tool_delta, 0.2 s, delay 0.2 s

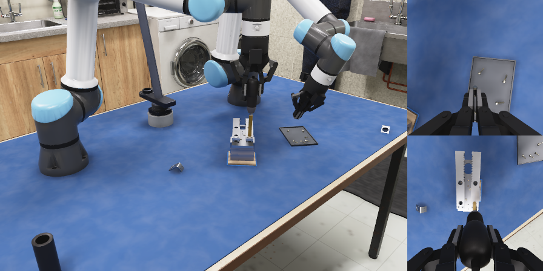R 137 340 1015, 0 100 -1, 100 0 -6, 35. L 329 495 1198, -32 90 28, 94 26 24, 2. Camera 592, -1 44 90, 100 1 0

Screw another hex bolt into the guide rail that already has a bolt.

R500500504499500500490 L488493478520517479499
